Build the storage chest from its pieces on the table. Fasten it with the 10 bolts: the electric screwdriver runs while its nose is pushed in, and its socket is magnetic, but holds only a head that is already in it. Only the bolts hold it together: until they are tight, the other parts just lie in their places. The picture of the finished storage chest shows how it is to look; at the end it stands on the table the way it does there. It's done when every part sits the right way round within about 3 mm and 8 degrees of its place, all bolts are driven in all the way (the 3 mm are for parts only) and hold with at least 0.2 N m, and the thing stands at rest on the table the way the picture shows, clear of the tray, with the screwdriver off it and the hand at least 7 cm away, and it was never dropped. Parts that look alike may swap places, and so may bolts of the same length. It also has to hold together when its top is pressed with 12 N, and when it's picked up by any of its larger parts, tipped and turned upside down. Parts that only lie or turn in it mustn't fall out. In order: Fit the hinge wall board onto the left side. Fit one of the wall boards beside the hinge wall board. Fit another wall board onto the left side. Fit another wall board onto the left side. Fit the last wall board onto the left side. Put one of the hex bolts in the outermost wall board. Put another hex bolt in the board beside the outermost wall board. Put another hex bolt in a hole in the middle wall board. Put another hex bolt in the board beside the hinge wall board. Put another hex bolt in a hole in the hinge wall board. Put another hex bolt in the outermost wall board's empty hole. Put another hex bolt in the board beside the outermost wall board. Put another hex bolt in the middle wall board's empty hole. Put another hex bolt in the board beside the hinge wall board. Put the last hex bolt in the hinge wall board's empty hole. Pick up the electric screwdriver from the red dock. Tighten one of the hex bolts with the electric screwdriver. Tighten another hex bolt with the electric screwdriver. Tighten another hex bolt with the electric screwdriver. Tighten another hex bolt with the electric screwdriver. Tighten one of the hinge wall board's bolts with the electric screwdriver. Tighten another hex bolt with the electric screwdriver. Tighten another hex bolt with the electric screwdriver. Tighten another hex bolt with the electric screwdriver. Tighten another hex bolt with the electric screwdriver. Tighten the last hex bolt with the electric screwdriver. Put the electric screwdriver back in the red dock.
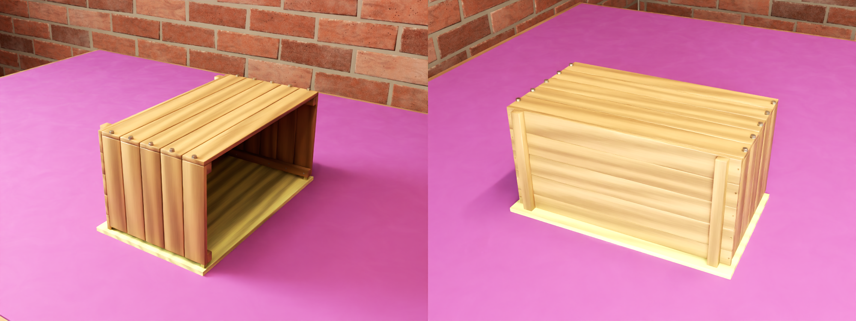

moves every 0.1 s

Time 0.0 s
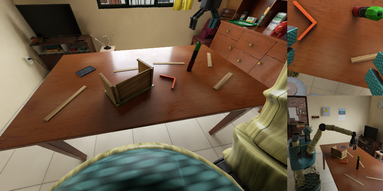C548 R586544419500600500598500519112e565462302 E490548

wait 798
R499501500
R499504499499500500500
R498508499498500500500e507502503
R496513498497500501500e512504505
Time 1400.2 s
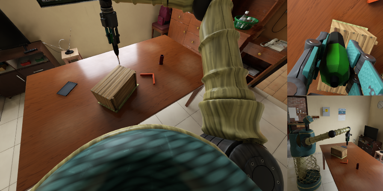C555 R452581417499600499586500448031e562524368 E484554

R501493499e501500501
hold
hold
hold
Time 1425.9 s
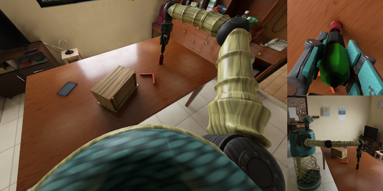C555 R547615476498600501586502449031e600551368 E483554

R500514499e501509502
R500509499
R500508499
R500506500
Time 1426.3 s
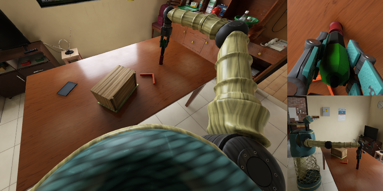C555 R547619477498600501586502449031e600553368 E483554

R500506499
R500505499
R500504499
hold
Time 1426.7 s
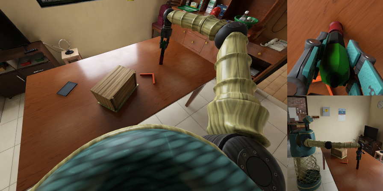C555 R547622477498600500586502449031e600555368 E483554

hold
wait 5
R500502500500500499520
hold
hold
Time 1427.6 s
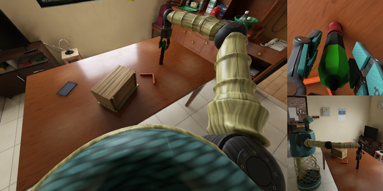C555 R547623477499600500586501449052e600555368 E483554

hold
hold
hold
hold
hold
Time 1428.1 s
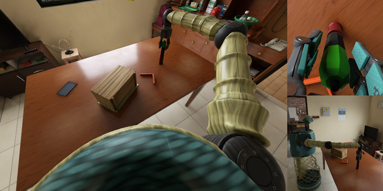C555 R547623477499600500586501449051e600555368 E483554

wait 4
R499498500
R499493500
R499486500
R499477500
